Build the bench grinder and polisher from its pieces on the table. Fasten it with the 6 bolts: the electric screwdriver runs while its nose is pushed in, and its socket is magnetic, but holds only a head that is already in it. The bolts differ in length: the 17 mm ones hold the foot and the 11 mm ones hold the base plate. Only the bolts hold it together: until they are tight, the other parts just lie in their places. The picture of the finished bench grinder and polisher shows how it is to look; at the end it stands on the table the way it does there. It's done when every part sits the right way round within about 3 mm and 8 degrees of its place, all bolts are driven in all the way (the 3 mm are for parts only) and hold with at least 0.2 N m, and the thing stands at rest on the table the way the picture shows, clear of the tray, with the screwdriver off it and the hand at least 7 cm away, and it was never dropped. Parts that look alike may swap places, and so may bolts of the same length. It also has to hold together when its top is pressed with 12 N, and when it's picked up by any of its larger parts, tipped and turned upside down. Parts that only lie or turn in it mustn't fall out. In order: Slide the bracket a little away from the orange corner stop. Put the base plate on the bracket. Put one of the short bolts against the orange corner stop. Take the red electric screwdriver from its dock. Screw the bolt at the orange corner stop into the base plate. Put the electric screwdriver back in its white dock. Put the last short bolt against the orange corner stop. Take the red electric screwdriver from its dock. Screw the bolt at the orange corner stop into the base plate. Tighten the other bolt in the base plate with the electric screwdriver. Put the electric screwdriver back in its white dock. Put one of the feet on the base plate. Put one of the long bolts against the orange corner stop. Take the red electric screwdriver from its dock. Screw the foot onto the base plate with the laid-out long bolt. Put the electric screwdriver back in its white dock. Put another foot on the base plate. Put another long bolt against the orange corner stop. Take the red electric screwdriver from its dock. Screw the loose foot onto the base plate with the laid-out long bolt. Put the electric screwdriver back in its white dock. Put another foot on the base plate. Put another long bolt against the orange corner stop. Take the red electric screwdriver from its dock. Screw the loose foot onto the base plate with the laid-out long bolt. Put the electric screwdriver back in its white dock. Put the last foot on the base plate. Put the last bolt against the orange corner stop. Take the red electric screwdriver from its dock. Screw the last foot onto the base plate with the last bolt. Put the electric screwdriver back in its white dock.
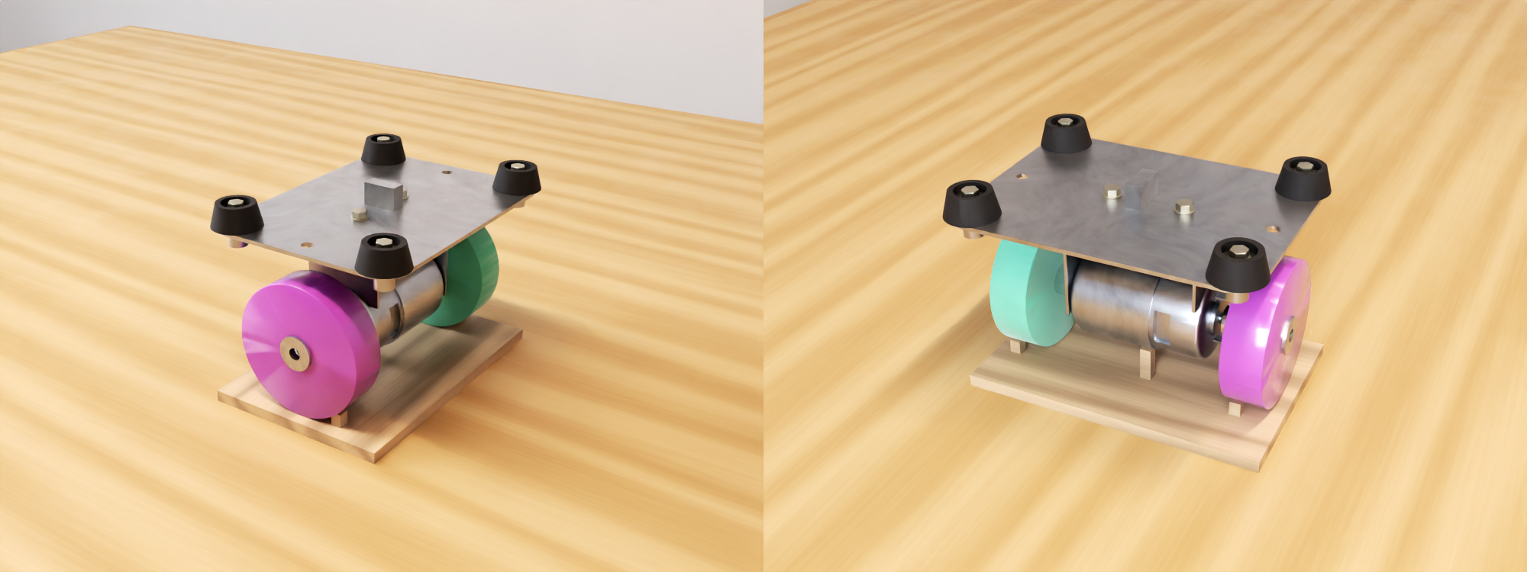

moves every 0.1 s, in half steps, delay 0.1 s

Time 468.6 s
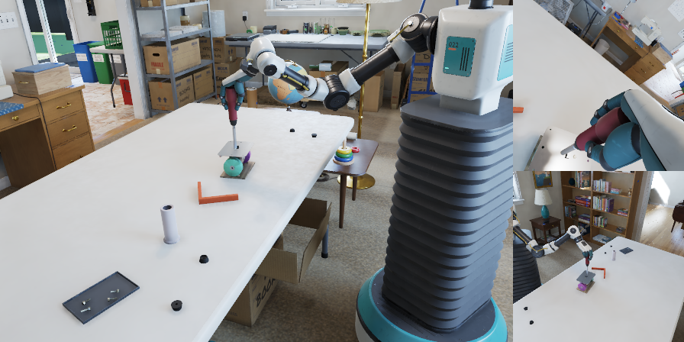C525 R473605606494600501408494540023t516530624i523567626m506568624r490543556l478542551e565598619

hold
hold
hold
Rm500487495
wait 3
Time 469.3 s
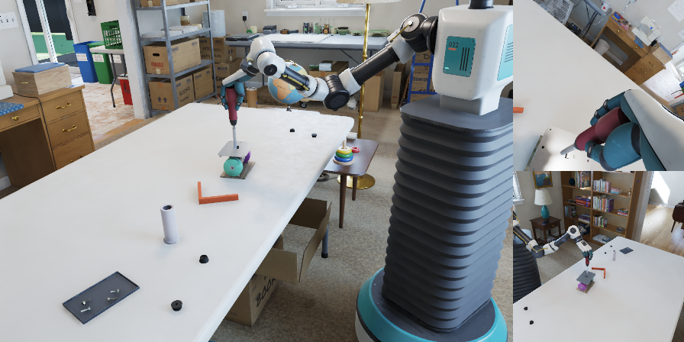C525 R474605606494600501408494540023t516530624i523567626m506568625r490543556l478542551e565598619

hold
R502494500
hold
R502496500
hold
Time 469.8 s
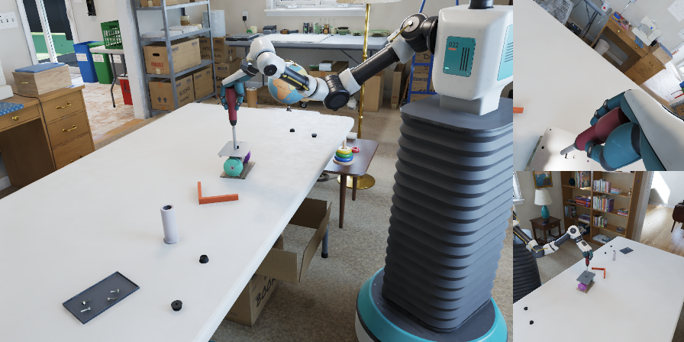C525 R473605606494600501408494540023t516530624i523567626m506568625r490543556l478542551e565598619

R504498501
R504500499
R504500499
R504500499
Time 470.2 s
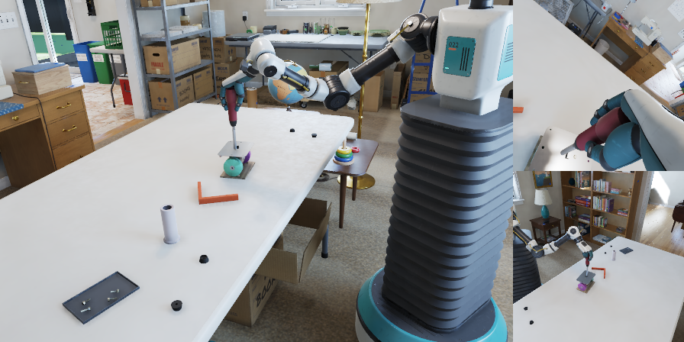C525 R473606606494600501408494540023t516530624i523567626m506568625r490543556l478542551e565599619

R504498499
hold
hold
R502494500
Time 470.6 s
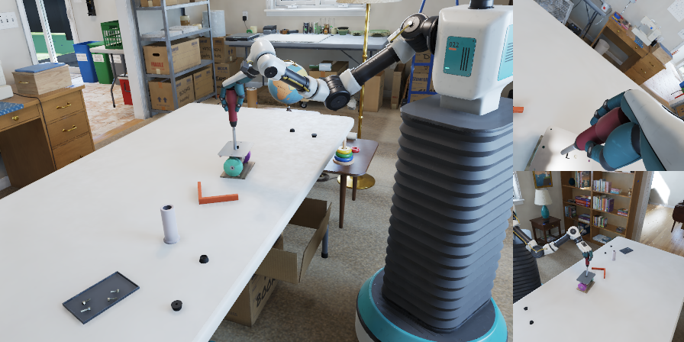C525 R473606606494600501408494540023t516530624i523567626m506568625r490543556l478542551e565599619

hold
hold
hold
hold
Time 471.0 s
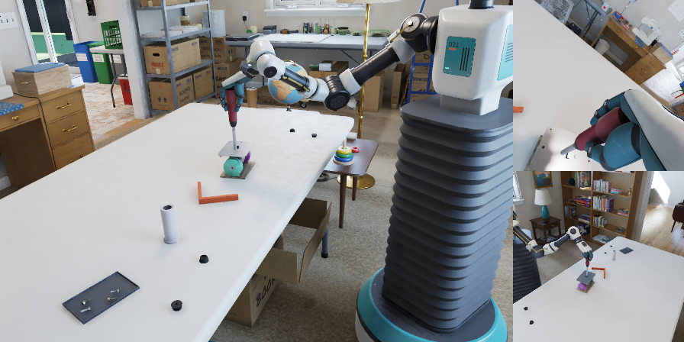C525 R473606606494600501408494540023t516530624i523567626m506568625r490543556l478542551e565599619

hold
hold
hold
hold
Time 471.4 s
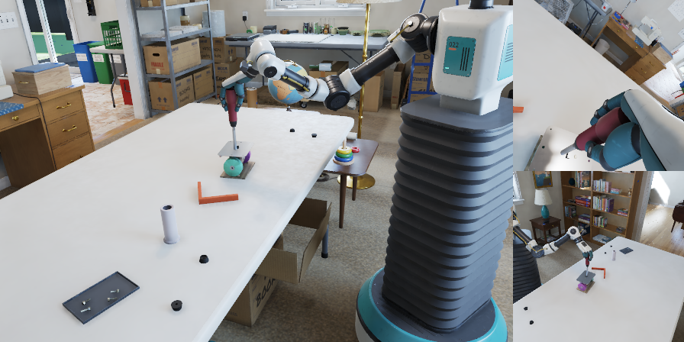C525 R473606606494600501408494540023t516530624i523567626m506568625r490543556l478542551e565599619

hold
Rt501524491i499492498m499485494
R504500499t502530487i499489496m499482492
R504504499t502531487i499488497
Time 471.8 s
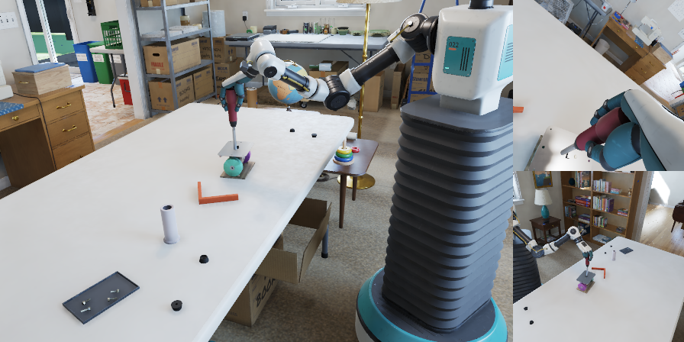C525 R473606606494600501408494540022t516530624i523566626m506568625r490543556l478542551e565599619

R504508499t502531486i498487496m500480491
R502508498
Rt502531487
Rt502530487
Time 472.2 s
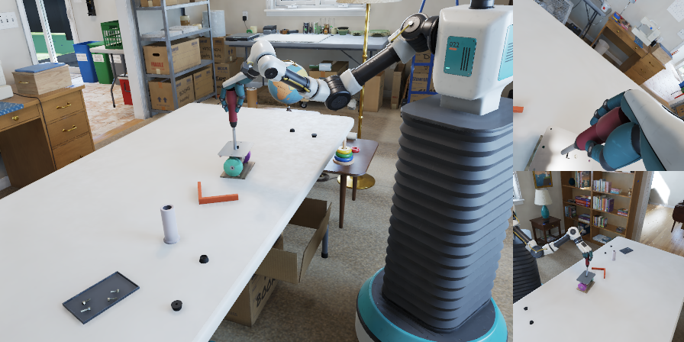C525 R473607606493600501408493540022t516530623i524566625m507568624r490543556l478542551e566599619

R502506498
hold
hold
hold
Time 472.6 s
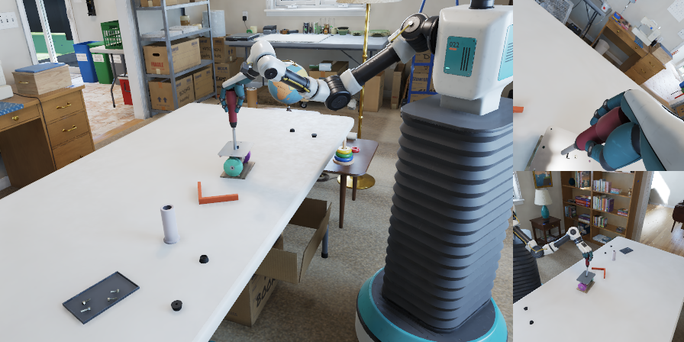C525 R473607606493600501408494540022t516530624i524566625m507568624r490543556l478542551e566599619

hold
R502506498
hold
hold
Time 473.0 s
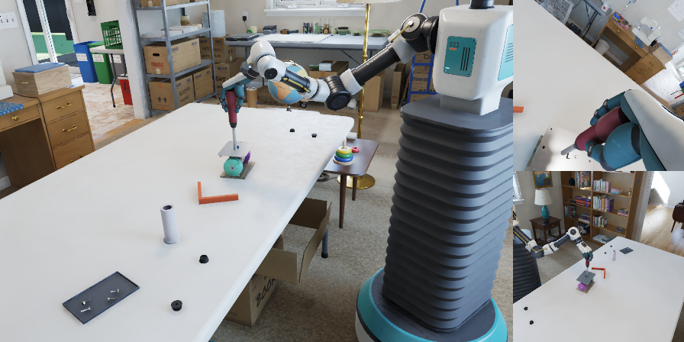C525 R473607606493600501408494540022t516530623i524566625m507568624r490543556l478542551e566599619

R504504499
hold
hold
Rt513531488i498492498
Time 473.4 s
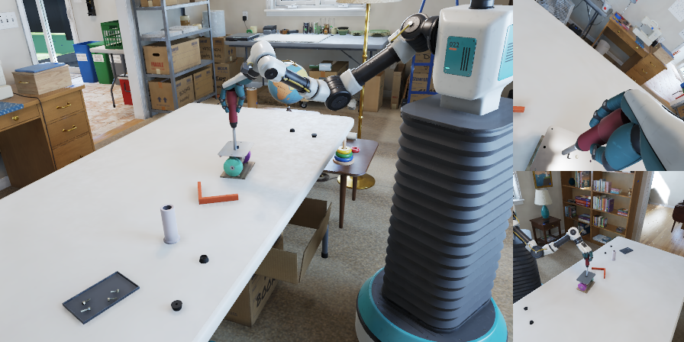C525 R473607605493600500408494539021t507530623i524563625m508569625r490544557l478542551e566599620

Rt515531487
Rt509532486i498490497
R502506498t504532486i498488496
Rt501532486
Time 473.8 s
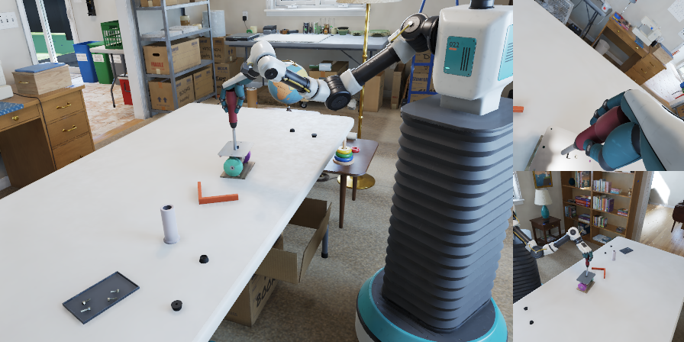C525 R473608606493600501408493540021t520530623i524566626m507567624r490543556l478542551e566600620

Rt500531487
hold
hold
Rt499531487
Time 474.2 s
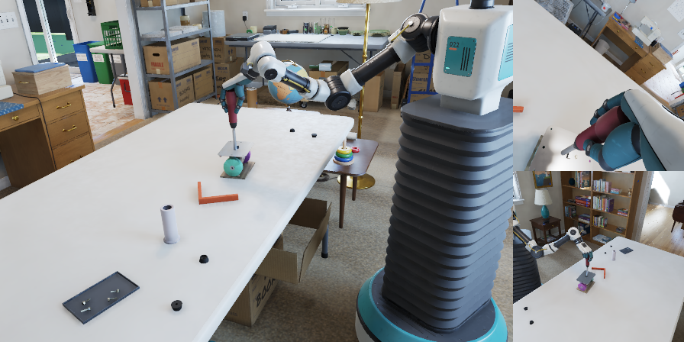C525 R473608606493600501408493540021t520530623i524566625m507567624r490543556l478542551e566600619

hold
hold
hold
hold
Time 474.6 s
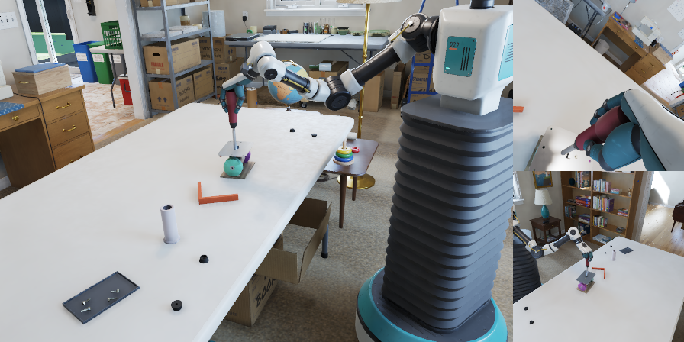C525 R473608606493600501408493540021t519530623i524566625m507567624r490543556l478542551e566600619

hold
Rt499530487
hold
hold
